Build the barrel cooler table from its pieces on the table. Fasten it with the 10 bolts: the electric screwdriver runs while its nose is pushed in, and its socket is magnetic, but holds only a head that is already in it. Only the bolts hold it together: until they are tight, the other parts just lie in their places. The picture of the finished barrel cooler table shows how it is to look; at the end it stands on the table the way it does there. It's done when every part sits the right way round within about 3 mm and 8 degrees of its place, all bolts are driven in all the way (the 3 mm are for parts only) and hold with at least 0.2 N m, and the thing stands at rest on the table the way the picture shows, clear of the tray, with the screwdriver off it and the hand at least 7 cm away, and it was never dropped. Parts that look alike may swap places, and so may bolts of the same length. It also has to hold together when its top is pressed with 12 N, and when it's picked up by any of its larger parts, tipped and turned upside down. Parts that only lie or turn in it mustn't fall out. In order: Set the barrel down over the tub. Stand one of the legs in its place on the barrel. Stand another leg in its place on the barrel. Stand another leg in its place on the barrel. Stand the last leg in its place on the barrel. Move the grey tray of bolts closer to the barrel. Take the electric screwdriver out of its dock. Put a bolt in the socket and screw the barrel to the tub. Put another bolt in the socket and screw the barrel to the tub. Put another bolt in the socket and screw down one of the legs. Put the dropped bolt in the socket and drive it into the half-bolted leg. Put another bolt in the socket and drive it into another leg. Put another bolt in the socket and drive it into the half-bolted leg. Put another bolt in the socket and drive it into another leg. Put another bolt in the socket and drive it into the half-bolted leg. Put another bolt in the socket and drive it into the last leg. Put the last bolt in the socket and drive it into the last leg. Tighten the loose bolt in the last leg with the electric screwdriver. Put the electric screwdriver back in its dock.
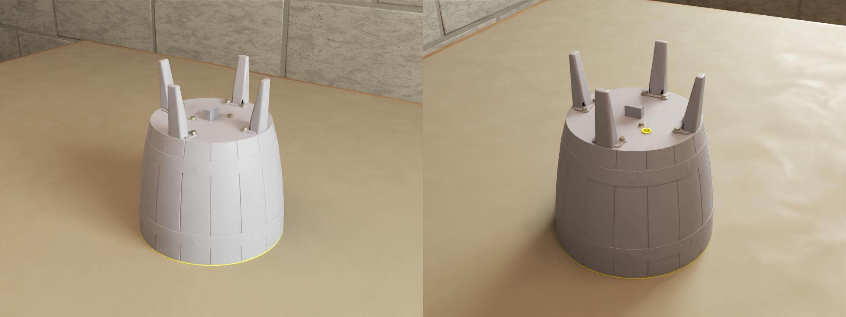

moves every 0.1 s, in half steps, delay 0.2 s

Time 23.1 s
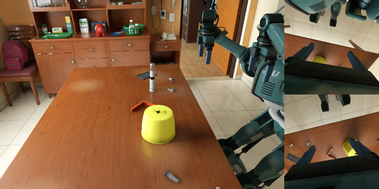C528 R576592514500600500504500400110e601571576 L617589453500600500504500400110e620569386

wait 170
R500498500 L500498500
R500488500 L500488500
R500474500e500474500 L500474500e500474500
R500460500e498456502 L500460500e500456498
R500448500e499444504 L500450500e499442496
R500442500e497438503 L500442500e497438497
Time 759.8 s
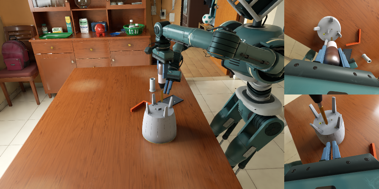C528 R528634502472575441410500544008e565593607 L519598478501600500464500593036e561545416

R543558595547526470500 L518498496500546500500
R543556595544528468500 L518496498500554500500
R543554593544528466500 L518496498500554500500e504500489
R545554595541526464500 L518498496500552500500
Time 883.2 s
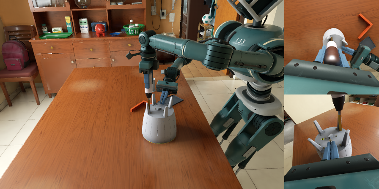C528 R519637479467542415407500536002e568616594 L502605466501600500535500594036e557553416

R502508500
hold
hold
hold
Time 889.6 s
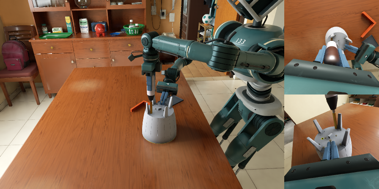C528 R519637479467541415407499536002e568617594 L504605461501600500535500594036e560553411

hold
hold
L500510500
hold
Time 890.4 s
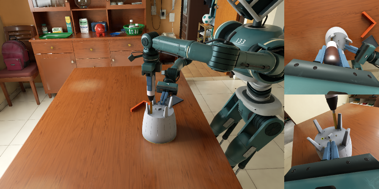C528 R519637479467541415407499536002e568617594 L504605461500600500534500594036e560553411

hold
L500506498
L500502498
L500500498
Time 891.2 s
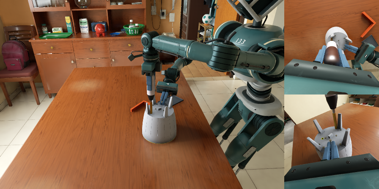C528 R519637479467541415407499536002e568617594 L504605461501600500535500594036e560553411

hold
hold
hold
hold
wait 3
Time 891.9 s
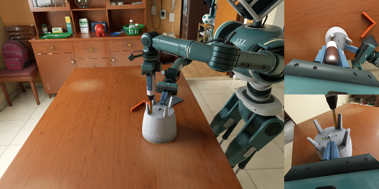C528 R519637479467541415407499536002e568617594 L504605461501600500535499594036e560553411

hold
hold
hold
hold
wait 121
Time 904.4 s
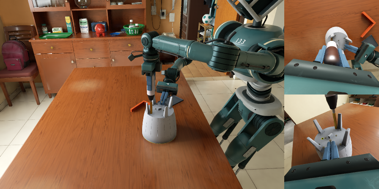C528 R519637479467541415407499536002e568617594 L504605461501600500535499594036e560553411

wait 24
L500500500
L500494498
L500484498
L502464498
L505446503
L516456519
L526472533
L534486546
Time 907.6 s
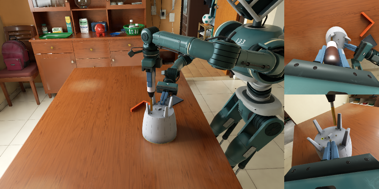C528 R519637479467541415407499536002e568617594 L505597461501600500535500594036e561549412

L540494551
L542498554
L538500551
L529506541
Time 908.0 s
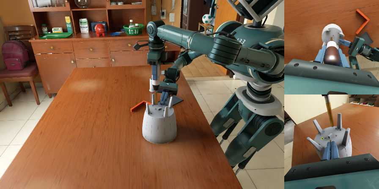C528 R519637479467541415407499536002e568617594 L513595471501600500535500594036e560547414

L520510526
L509510512
L503508503
L498508500
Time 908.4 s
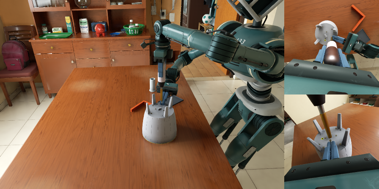C528 R519637479467541415407499536002e568617594 L519597478501600500535500594036e560547416

L498506498
hold
hold
hold
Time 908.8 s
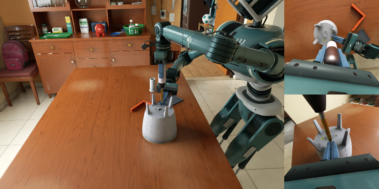C528 R519637479467541415407499536002e568617594 L519598478501600500535499594036e559548416

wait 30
L500502498
L502502498500494500500
L500504498500474500500
L500504500498454500500
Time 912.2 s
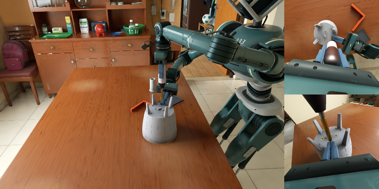C528 R519637479467541415407499536002e568617594 L519598478501600501534499594036e559548415

L500504502498442498500e503486505
L500502502500440498500
L500502502500440498500
L500502502500440500500
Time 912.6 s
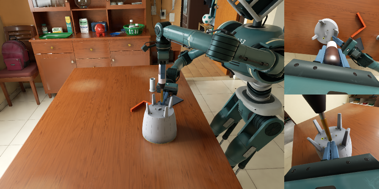C528 R519637479467541415407499536001e568617594 L519598478500600500502500600036e560546416

L500502502500440500500
L500502502500440498500
L500502502500440498500
L500502500502440498500
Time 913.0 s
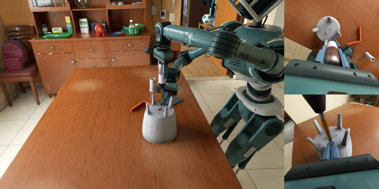C528 R519637479467541415407499536001e568617594 L519598478500600500459500591036e561544416

L498502500502440500500
L498500500500446498500
L498500502500468498500
hold
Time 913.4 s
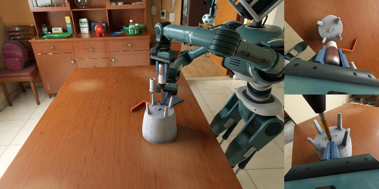C528 R519637479467541415407499536001e568617594 L519598478500600500424500565036e561543416

L500500500502498500500
hold
hold
hold
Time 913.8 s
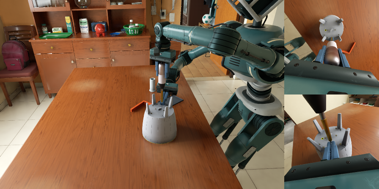C528 R519637479467541415407499536002e568617594 L519598478501600500418500558036e561542417

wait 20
L500500502500516500500
L500500502500540500500
L500500500502554500500
L502500498502558500500e499506494
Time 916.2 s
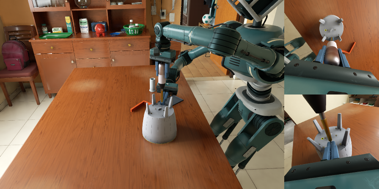C528 R519637479467541415407499536002e568617594 L519598479501600500421501561036e561542417

L502500498502560500500
L500500500502560500500
L500500500502560498500
L500500500502558500500
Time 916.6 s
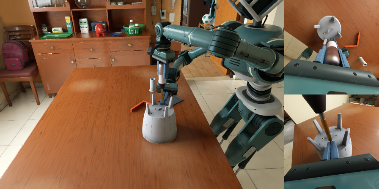C528 R519637479467541415407499536002e568616594 L519598478500600500457500590036e560544416

L500500500502560500500
L500498500502560500500
L500498500502560500500
L500498498502558500500
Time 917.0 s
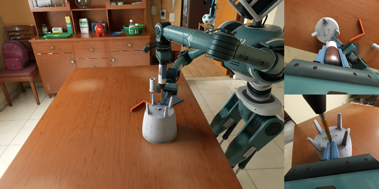C528 R519637479467541415407499536002e568616594 L519599478500600500494500600036e560546416

L500498498502544500500
hold
hold
hold
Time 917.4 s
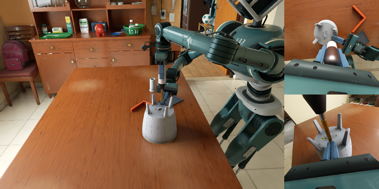C528 R519637479467541415407500536002e568616594 L519599478501600501534499594036e559549415

hold
hold
hold
hold
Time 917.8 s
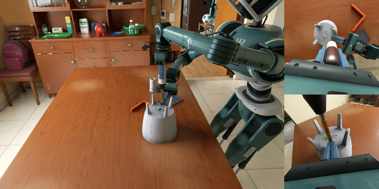C528 R519637479467541415407500536001e568616594 L519599478501600501534499594036e559549415

hold
hold
L500498500500502500500
hold
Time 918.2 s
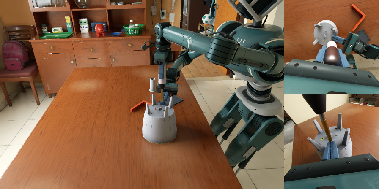C528 R519637479467541415407500536001e568616594 L519599478501600501534499594036e559548415

hold
hold
hold
hold
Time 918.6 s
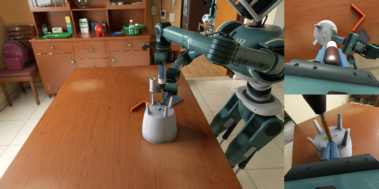C528 R519637479467541415407500536001e568616594 L519599478501600501535499594036e559548415

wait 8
L500500500
L500500502498484500500e501490504
L500500502498462498500
L500500502500446498500
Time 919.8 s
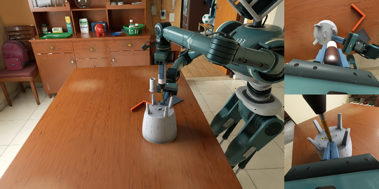C528 R519637479467541415407500536001e568616594 L519599478501600501535499594036e559548415

L500500500500440500500
L500500500500440500500
L498500500500440498500
L498500500500440498500
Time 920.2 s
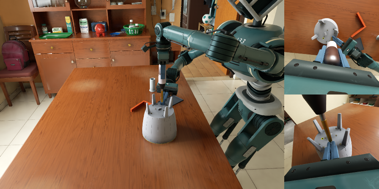C528 R519637479467541415407500536001e568616594 L519599478501600500501500600036e560546415

L500500500500440500500
L500500500498440500500e505486503
L500500500500440500500
L498500500500440498500
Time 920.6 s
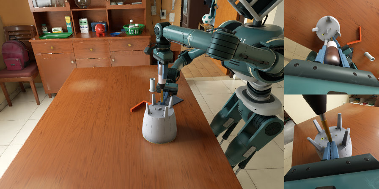C528 R519637479467541415407500536001e568616594 L519599478501600500454500589036e560544416

L498500500500442498500
L498500500498456498500
L500500500498478500500
L500500500
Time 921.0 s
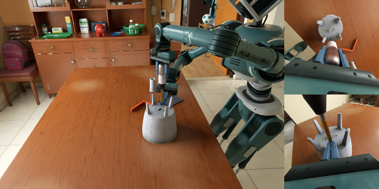C528 R519637479467541415407500536001e568616594 L519599479501600501424500565036e561543416

L500500500500500500500
hold
hold
hold
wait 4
